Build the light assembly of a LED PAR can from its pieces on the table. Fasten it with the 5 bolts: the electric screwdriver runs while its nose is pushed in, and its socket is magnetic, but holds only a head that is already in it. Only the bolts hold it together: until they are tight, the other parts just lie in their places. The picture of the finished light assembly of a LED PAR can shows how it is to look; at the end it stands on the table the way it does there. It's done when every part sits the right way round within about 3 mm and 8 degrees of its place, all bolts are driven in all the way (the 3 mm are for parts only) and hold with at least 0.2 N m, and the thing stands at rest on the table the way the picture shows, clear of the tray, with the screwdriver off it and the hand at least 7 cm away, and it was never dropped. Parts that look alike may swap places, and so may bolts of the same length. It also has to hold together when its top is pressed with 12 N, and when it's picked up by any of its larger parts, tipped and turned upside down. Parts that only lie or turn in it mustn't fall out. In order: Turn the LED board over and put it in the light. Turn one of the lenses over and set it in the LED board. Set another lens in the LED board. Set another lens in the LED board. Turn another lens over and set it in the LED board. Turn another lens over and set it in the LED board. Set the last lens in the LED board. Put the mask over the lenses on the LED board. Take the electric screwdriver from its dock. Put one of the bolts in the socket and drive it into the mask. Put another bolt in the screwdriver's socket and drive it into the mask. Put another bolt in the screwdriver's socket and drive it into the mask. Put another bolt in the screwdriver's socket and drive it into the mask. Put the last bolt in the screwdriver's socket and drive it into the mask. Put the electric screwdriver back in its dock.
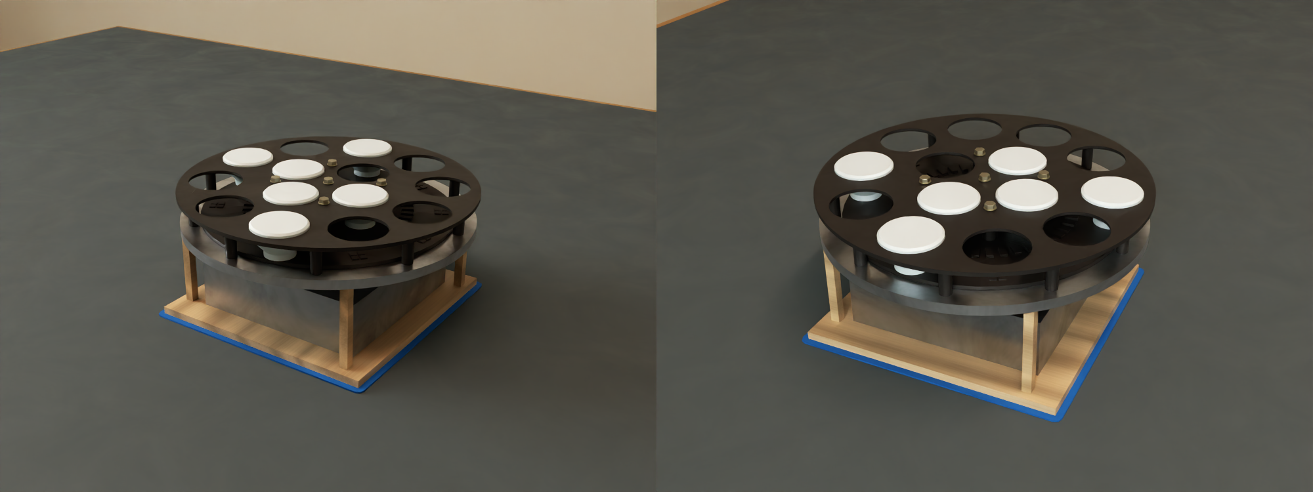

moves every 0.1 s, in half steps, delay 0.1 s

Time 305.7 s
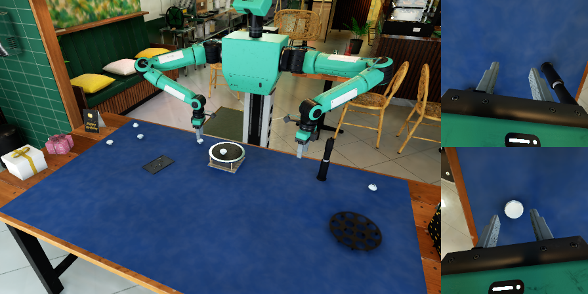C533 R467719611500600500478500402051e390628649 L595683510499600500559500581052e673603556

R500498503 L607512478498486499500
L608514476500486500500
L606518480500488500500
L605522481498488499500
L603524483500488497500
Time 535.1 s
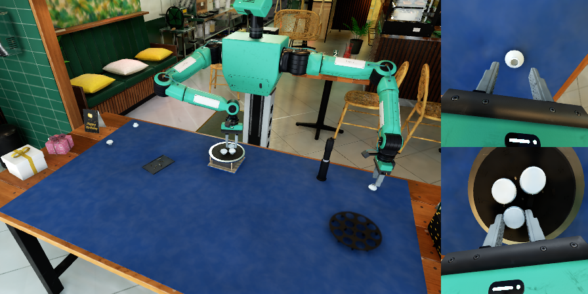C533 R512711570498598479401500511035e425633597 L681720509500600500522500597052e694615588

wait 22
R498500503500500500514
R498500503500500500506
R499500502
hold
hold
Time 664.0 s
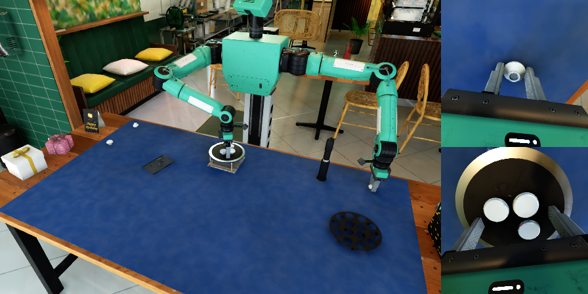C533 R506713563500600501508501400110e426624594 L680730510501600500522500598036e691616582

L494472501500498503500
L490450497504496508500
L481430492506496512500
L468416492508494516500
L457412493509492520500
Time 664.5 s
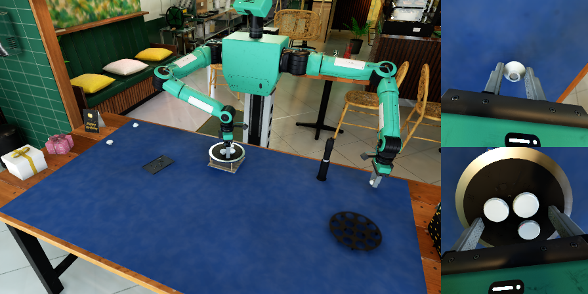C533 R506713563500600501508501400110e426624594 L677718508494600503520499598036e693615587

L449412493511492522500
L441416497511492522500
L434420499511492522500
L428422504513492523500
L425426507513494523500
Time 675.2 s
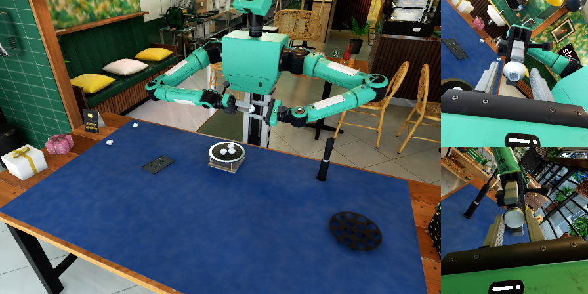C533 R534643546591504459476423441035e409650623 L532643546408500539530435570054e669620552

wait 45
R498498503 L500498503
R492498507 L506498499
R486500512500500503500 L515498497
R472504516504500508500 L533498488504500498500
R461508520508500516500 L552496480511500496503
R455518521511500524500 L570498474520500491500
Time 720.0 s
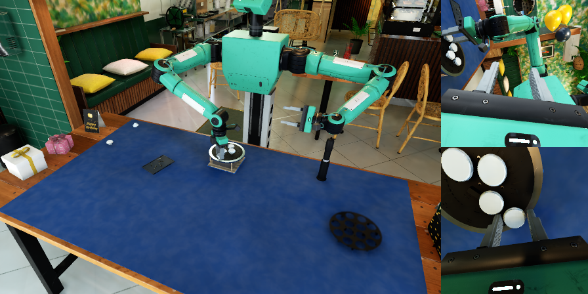C533 R497710548501600500539500408041e426613593 L566643532408500538513406532052e684615570

R488476511500502500500e488486508
R471466523500506500500 L499496504500500500500
R452470541500510500510
R435468553500514500500
R423480564500516500500
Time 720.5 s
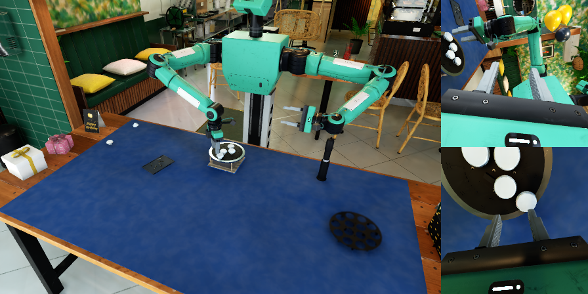C533 R488703555501600500532500405051e417608601 L566643532408500538513406532052e684615570

R418486568500516500500e434480573 L499498502
R418494568502516501500
R419496566502516501500
R419500569500516500500
R419500569500514500500
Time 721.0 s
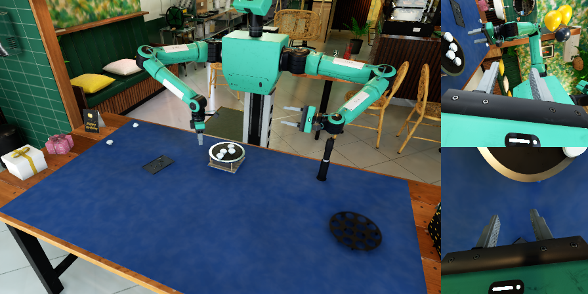C533 R469701571501600500519500402051e403605618 L566643532408500538513406532052e684614570

R417502569502514501500e452494595
R417502569502516501500
R421502570500516500500
R421504570500516500500e465524621
R421504570502516501500
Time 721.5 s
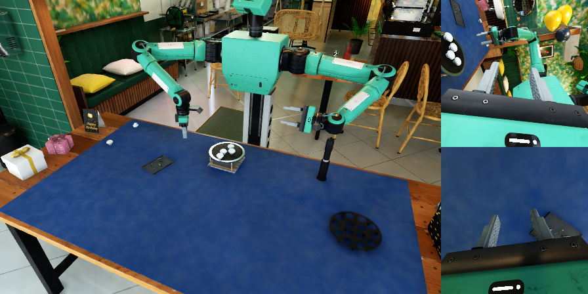C533 R445702590501600499504499400051e388606652 L566643532408500538513406532052e684615569

R421506570502516501500
R422504568500514500500e491522621
R424506567500514500500
R421508567502516501500
R419508566502516501500
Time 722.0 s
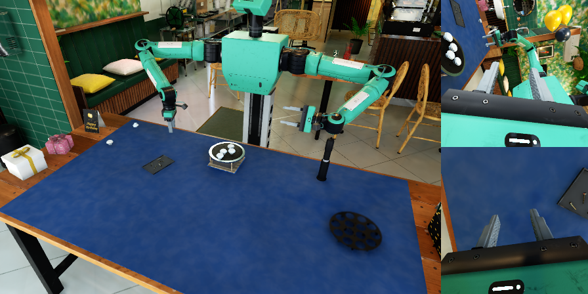C533 R424704608501600500490500401051e386611684 L566643532408500538513406532052e684615569

R422508566500516500500
R421508567499516502500
R422508568500516503500
R422510568502516501500
R425510565500514500500
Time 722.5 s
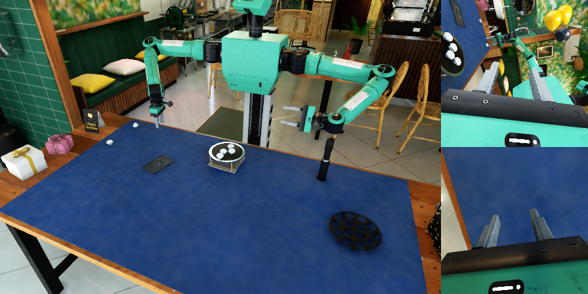C533 R403707625500600500475500403051e392613710 L566643532408500538513406532052e684615569

R422512566500514500500
R422514568502516501500
R425514568500516503500
R425514568499516502500e526506544
R424512567500516500500
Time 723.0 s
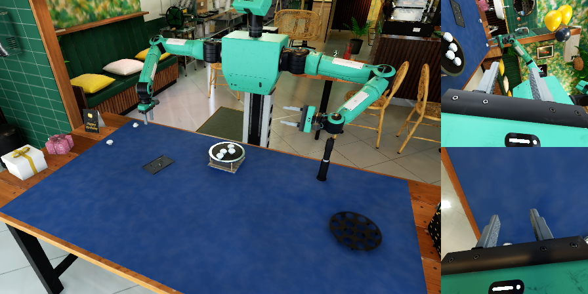C533 R382711643500600500462500407051e400614725 L566643532408500538513406532052e684615569

R420514564500516500500
R422520563502514501500e510504516
R422526563502514501500 Le498494496
R428528558499514502500e502504501
R441526548499512502500
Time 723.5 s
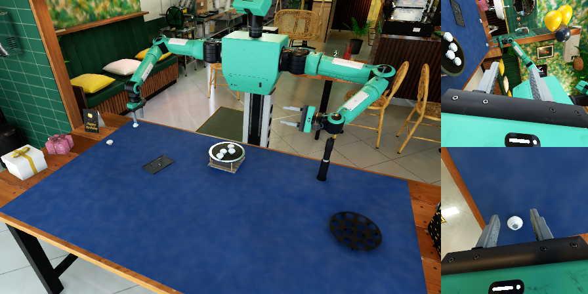C533 R362717659501600500450500413051e402615729 L566642532408500538513406532052e684614569

R461520536502510501500
R478510521e493488489
hold
R499498504499500502500
R502498501
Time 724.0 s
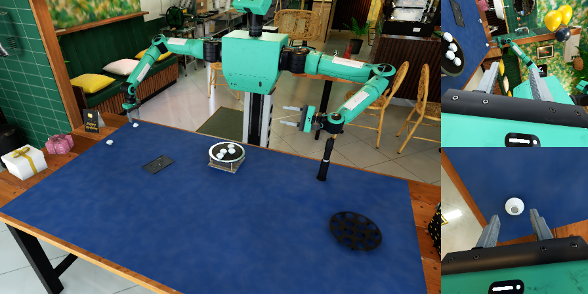C533 R356720664500600500446500416051e401614727 L566643532408500538513406532052e684614569

hold
hold
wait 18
R502500501
R502506501
R503516500
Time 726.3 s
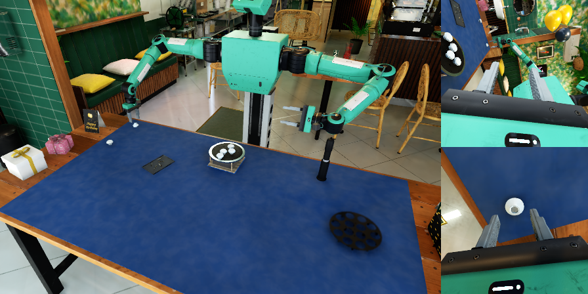C533 R356720664500600500446500416051e401614727 L566643532408500538513406532052e684614569

R501526498
R501530498e481492469
R503528500
R506524499
R503518502500502500500
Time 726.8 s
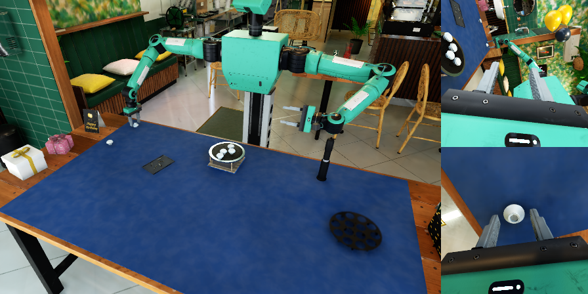C533 R356728663500600500446500416051e398613721 L566643532408500538513406532052e684613569

R502510501
R502502501
hold
R502498501500500500460
R502498501500500500460
R502498501500500500460
hold
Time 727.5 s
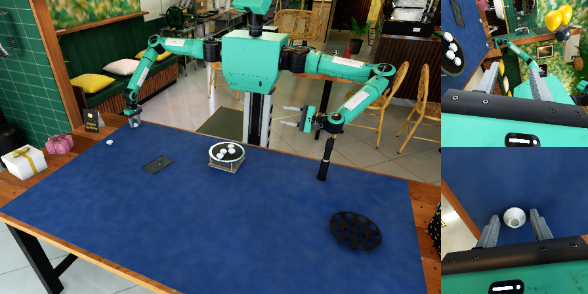C533 R356730664500600500445500416051e397613720 L566643532408500538513406532052e684613569

hold
R502498501500500500463
hold
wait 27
R503492500
R504484498
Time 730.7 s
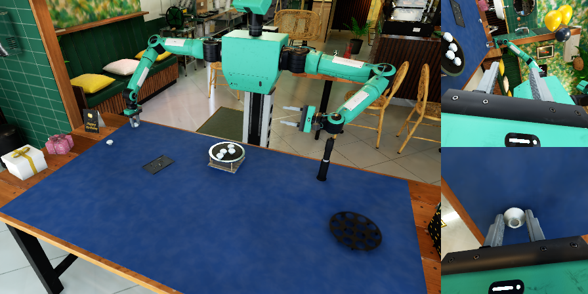C533 R356730664500600500445500416035e397613720 L566643532408500538513406532052e684613569

R511466493498498496500
R520448485495496491500e511492522
R534436471492494484500
R547432461489492478500
R557434451489490476500
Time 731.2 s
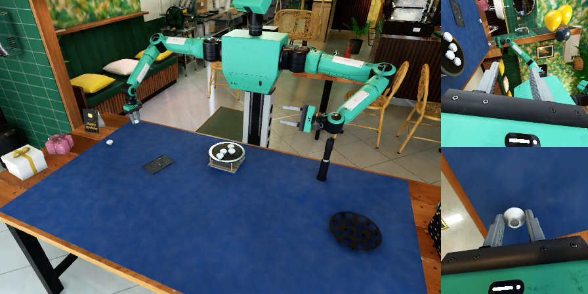C533 R362718659509600496448501414035e400611726 L566643532408500538513406532052e684613569

R565438447489492476500
R569438442487492474500
R569438442487490474500
R569440442486490476500
R571444444486492476500e497508495
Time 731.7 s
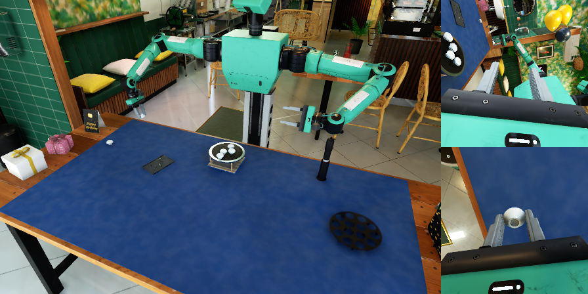C533 R378702644531594487456502410035e401611726 L566643532408500538513406532052e684613569

R572448445486492476500
R572448445484492475500
R572448442484492475500
R573450443485492478500
R575450442485494478500 L492498507
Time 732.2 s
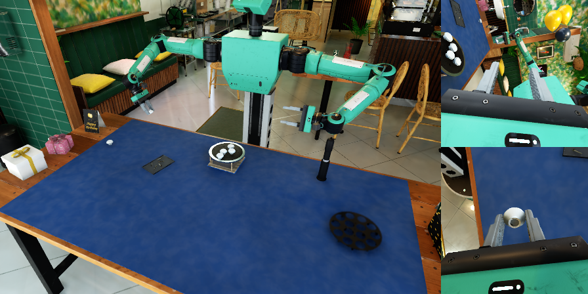C533 R397688629552583479463499407035e399612723 L566643532408500538513406532052e684614569

R577448441483494476500 L478498511
R576448443483494476500 L454498522
R572450445483494476500 L431498529
R572450442483494476500 L416498538
R575452442482494478500 L412498540
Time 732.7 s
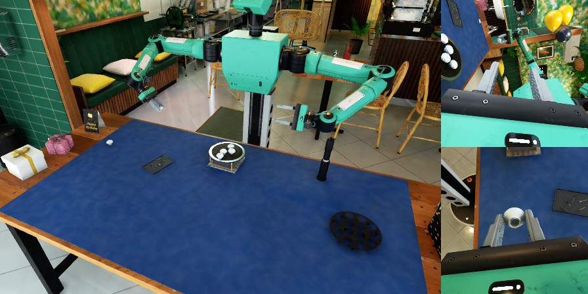C533 R415676615567569472467493406035e396612718 L556643536408500538513406532052e681615565

R576450440482494478500 L411500541e454508448
R577450441482496478500 L408498542
R573450443482496478500 L405496542
R572452445482496478500e482492449 L405498542
R573454443480496477500 L405498542
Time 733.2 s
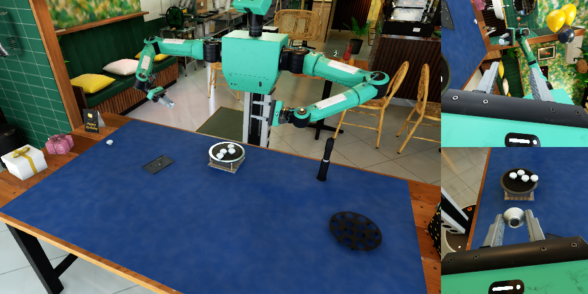C533 R437662598582547466470484406035e391611705 L529642547408500538513406532052e665619548

R575454442480498477500 L405500545
R577456441482498478500e484496433 L407502543
R578458444481498479500 L408500542
R581460444481498479500e487502423 L405498542
R581462444482500478500 L405500542
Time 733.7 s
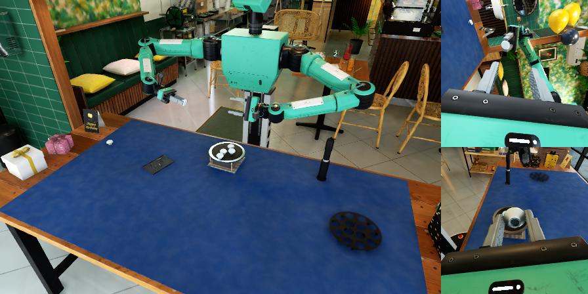C533 R457651582590523463469474409035e387611687 L504643558408500539513406532052e644626536

R578464450481500479500e493516423 L409496540
R573470456482500481500 L416498538
R557476467487500484500 L435496530
R542484480490500490500 L455494521
R523492493494500495500 L478500511
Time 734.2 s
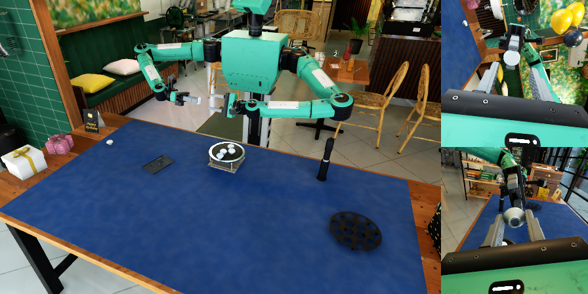C533 R474644570592502462464467412035e386616672 L482642567408500538513406532052e623633530

L493500505
hold
hold
hold
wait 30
L499498504
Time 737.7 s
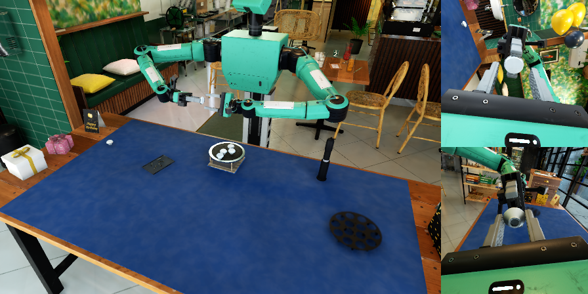C533 R476643569592500462464466413035e386617671 L480643568408500538513406532052e622634529

L495498506
L488500508
L484500510502498501500
L484500510
L485498509
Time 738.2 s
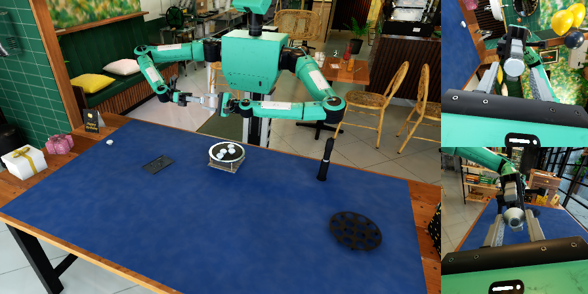C533 R476643569592500462464466413035e386617671 L476643570407499537513406531052e618636529

L489498507
L492498507
hold
hold
L504500501500500500460
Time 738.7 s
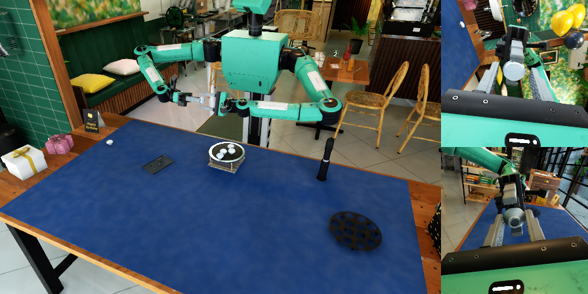C533 R476643570592500462464466413035e386617671 L474643571407499537513406531052e616637529

L504500501500500500460
L502498501500500500460
L502498501500500500490
L502498501500500500490
L502498501500500500490
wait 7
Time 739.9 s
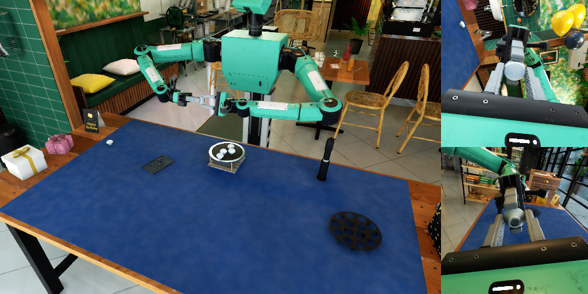C533 R476643569592500462464466413035e386617671 L474643571407500538513406531036e616637529

hold
hold
hold
hold
hold
R504500501500500500518
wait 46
R502498501 L504498501
R496498505 L511498499
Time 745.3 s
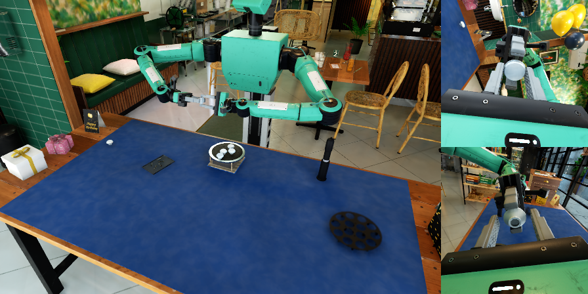C533 R476643569592500462464466413053e386617671 L474643571407500537513406531036e616637529

R487498507 L519498495497500498500
R470500515502500504500 L533504491492500494500
R454506522504500508500 L546510488487500487500
R435516527508500512500e500476541 L553520488482502478500
R429522528512500517500 L553524488478502473500
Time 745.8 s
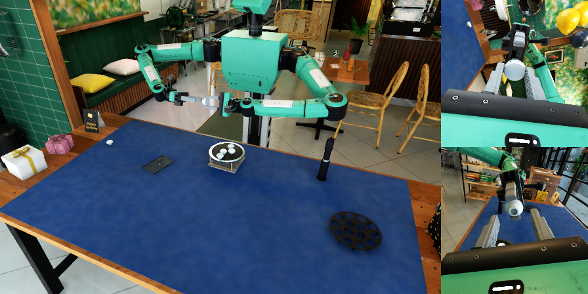C533 R469644572592503461464467413053e386615676 L480644568407506537508407536036e621629528

R454516519508500512500 L535518492484502482500
R485506509 Le504474498
R500500500502500501500 L503500500498500499500e500506500
Le502514501
R504496501 L504496501500500500500e504516501
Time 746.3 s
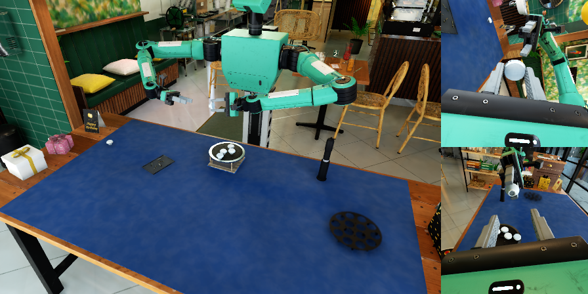C533 R459647576591513462467469411053e386612683 L487648566409522536497411546036e625614527

Re499496494 L503496502e503518502
Le503520502
Le503520502
Re499502494 Le503526502
Le505524504
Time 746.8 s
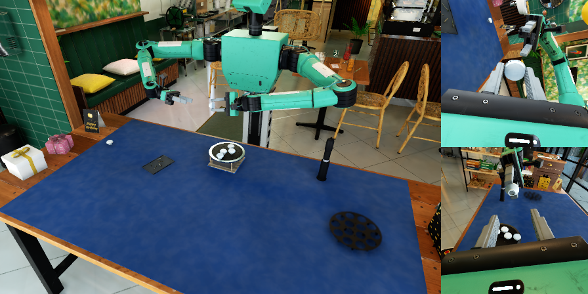C533 R459647576591513462467469411053e386612683 L487648567409522536497411546036e627618528

Le505528504
Le505534504
Re499502494 Le505538507
Le505542509
Le506552512
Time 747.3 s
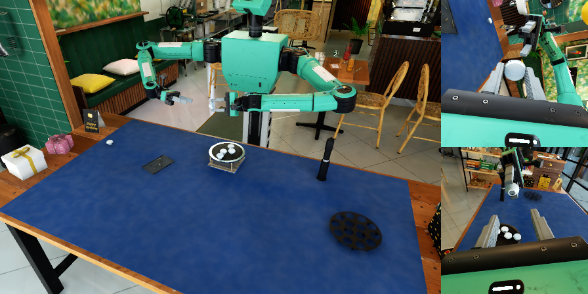C533 R459647576591513462467469411053e386612683 L487648567410522537497411546036e628626529

Le504562514
R502498501500500500503 Le503568518
R478510508505500507503 L514510498493502492500e509546515
R442526518510500516496 L533528493482502481500e519496505
R417538524515502522500 L547542492474504472500
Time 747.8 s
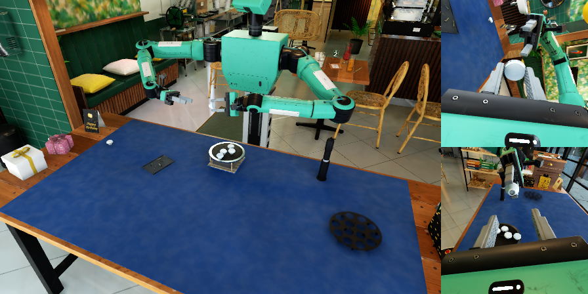C533 R456649577591516462468470410056e386611685 L489650566411527536494413549036e631635532

R412542527517502527500 L552550493472506468500
R410546526517502527500 L549554493473506466500
R409548522517502527500 L549556490473506466500
R407548520517502527500 L547556492475508464500
R407546520517502527500e498490499 L547556492475510464500
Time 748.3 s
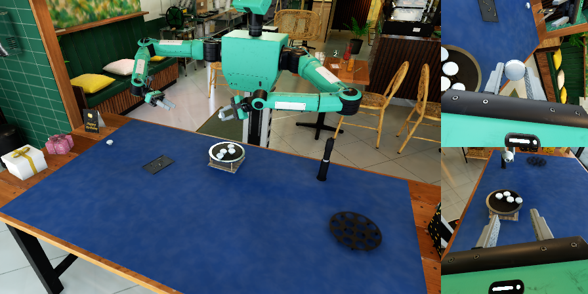C533 R434660582585540464472476407052e387610691 L500662564423556531475430567036e634626531

R409546524518504525500 L548556495476510466500
R412546524516504525500 L545558498476510466500
R412548527517504527500 L544560497476512466500
R412548524517504527500 L541558494476512466500
R412548524517504527500 L539558496479512465500
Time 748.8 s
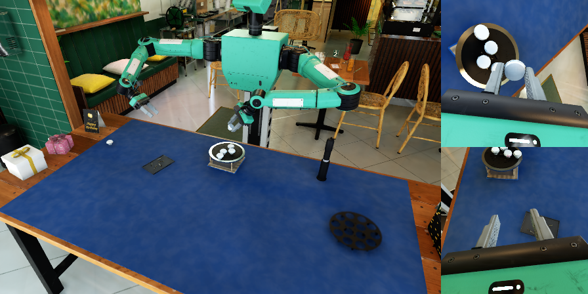C533 R406674589570565470473486405052e387609692 L513680562451585520464459584036e629619529

R410546526514504527500e497494482 L538556497479512465500
R409544524514504527500 L535558497480512464500
R412542524516504528500 L534560496480512464500
R411544521516506528500 L528560497482512465500e432500486
R410546520514506527500e497498469 L524556496485512468500
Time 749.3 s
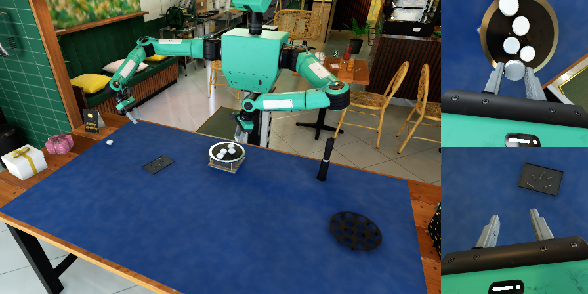C533 R382687595551583479472493404052e387610688 L522696561482598507465487593036e614618525

R409548522514506527500 L517544498488510473500
R411544521513506528500 L511528499492508481500
R414552524513506528500 L509518502496504489500
R416550522513506528500
R416554522513506528500
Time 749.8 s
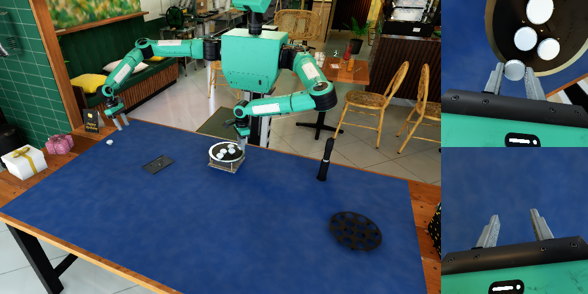C533 R359699600531594487468497405052e386609682 L525705560501600500470500596036e604618525

R414558524513506528500
R420558523512506527500
R427558521512506527500
R443548516508504522500
R466532511505502517500
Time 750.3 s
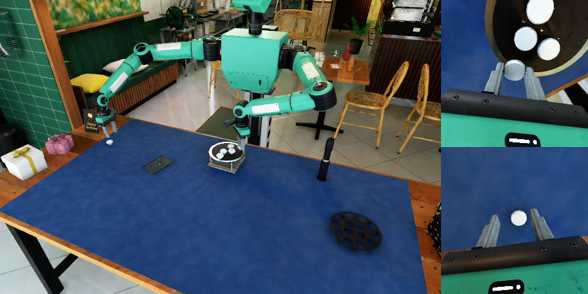C533 R337714606508600497463500407052e386614671 L525705560501600500470500596036e604618525

R485516506503502510500
hold
hold
hold
hold
R502496501
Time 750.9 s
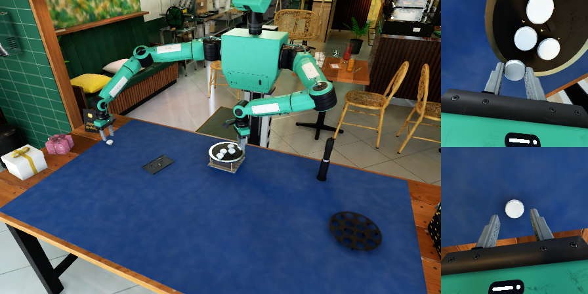C533 R332719608500600500462500408052e386617668 L525705560501600500470500596036e604618525

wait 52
L502502501
L503508500
L503514500499500502500
L503520500
L503520500500500503500
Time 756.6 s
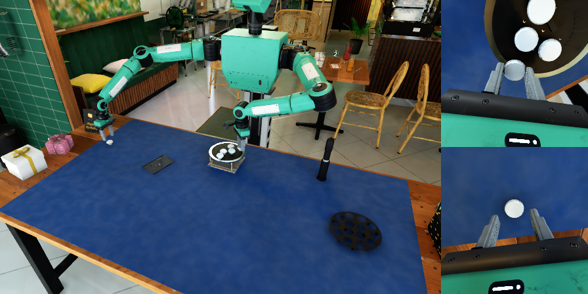C533 R332719608500600500462500408052e386617668 L525707560501600500470500596036e604620525

L503518500
L503512500
L502506501
L502502501
hold
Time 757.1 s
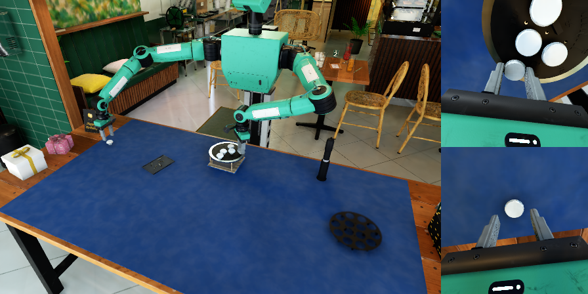C533 R332719607500600500462500408052e386617668 L525711560500600500470500596036e605622525

hold
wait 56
L503500500499500502515
L503500500499500502506
L502500501500500500500
hold
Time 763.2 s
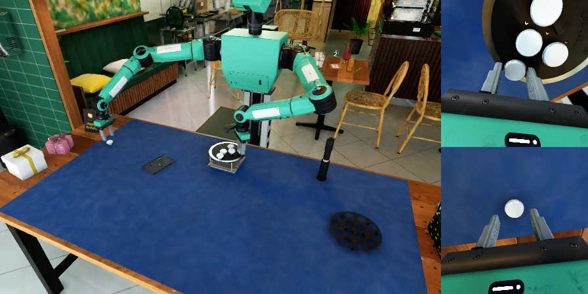C533 R332719607500600500462500408052e386617668 L525711559500600500470500596042e605622525

L502498501
hold
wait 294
R503500500 L503494500
R504506501 L503488500
R504514501 L512478492500504500500
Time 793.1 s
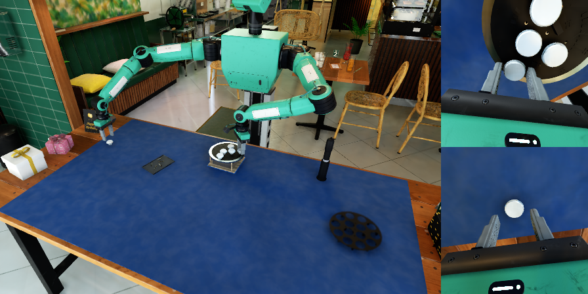C533 R332720607500600500462500408052e386617667 L525710559500600500470500596042e605621525

R506522502 L524468476500508500500
R506526502 L538464459500512500540
R504524501 L555468441500516500540
R503518502 L566478430500518500540e579464510
R502508501 L569486427500520500539
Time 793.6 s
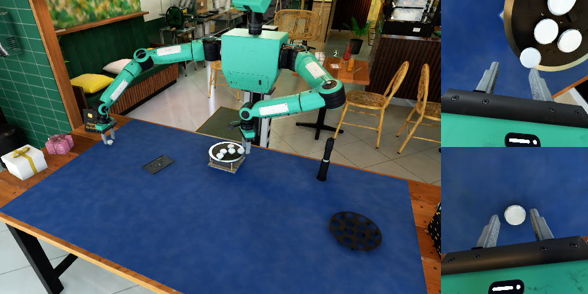C533 R332726608500600500462500408052e387621665 L534703549500600500480500598073e620613526

R502504501 L569492427500520500500
L570494425500520500500
R503498500500500500460 L570496425500520500500
R502496501500500500460 L571498421500520500500
R503496502500500500460 L571502421500520500500e552488521
